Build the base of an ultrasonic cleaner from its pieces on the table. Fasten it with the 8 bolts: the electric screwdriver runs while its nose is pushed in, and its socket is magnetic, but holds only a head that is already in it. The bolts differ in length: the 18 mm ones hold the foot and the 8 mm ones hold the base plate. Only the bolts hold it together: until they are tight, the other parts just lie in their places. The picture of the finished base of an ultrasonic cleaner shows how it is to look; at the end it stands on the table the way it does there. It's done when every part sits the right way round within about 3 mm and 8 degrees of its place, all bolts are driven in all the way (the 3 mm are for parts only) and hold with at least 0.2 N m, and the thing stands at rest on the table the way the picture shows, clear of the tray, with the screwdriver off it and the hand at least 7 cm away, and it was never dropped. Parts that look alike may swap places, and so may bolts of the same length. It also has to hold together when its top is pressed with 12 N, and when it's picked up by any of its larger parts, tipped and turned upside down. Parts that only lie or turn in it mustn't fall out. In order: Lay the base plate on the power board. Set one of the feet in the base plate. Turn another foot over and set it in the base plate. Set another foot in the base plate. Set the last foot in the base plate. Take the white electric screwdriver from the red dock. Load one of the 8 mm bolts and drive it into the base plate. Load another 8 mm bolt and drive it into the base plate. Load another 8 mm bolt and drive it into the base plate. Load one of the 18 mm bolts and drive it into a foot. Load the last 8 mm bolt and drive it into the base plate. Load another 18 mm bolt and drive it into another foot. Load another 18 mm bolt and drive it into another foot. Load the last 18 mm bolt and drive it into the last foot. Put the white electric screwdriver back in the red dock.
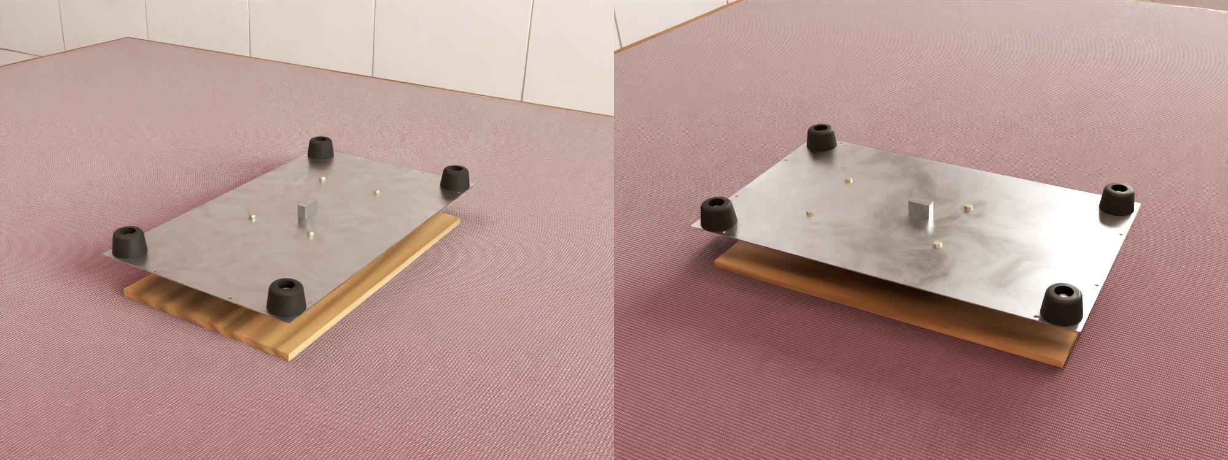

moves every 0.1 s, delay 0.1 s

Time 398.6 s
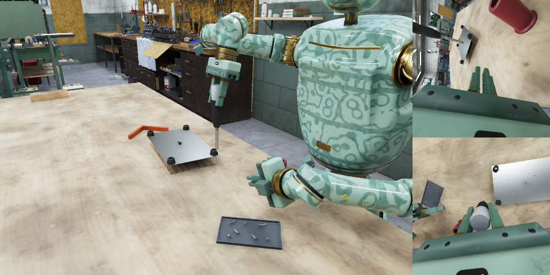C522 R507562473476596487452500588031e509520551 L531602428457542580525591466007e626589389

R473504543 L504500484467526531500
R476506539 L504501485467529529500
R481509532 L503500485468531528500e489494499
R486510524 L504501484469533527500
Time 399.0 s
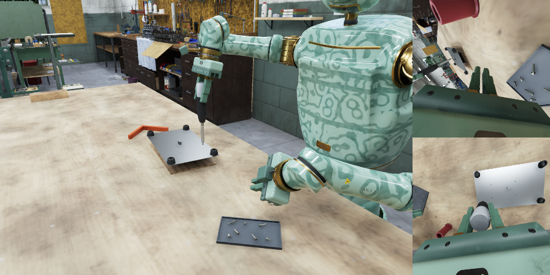C522 R496564491476596487452500588031e511525570 L532603421462560571467563429007e624586387

R493510515 L504502483470535525500
R498509507 L505503483471537523500
R500507502 L504502484472539521500
R500505501 L504502484473540520500e489495500
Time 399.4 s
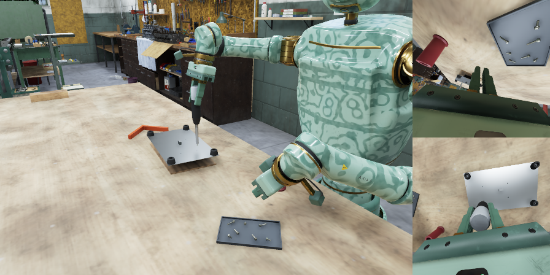C522 R492569498476596487452500588031e513529576 L534603414470575559418511444007e620583387

R501502500 L504501484474542518500
R501501500 L505501483475543516500
L505502482476545514500
L505503483477546512500e489497503
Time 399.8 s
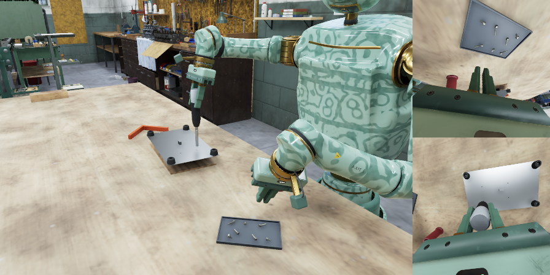C522 R492571499476596488452500588031e513530576 L535604407479587544403474504007e615580386

L504503484478547510500
L504503483480548508500
L505504482481549505500
L505505483483549503500
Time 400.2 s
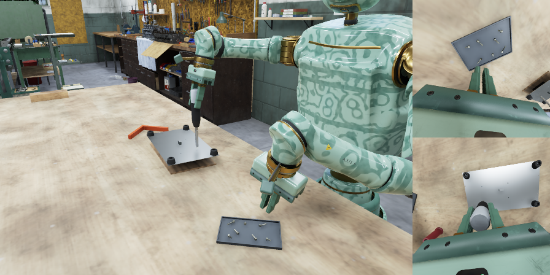C522 R492571499476596488452500588031e513530577 L537606400489596526435473571007e611579387

L504506484484548501500e495491495
L504508485486544499500
L505510487489536498500e500493495
L504512491493526498500
